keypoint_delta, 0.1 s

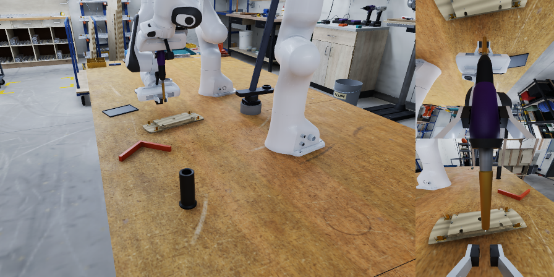R -208 432 1297, 40 26 -88, -91 1 -41, 14. L -197 225 1269, -22 88 43, -89 0 -45, 34. Camera 509, 0 44 90, 100 0 0

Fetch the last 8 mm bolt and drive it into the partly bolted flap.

R493501517500500500500500500 L517503497531500515470500484
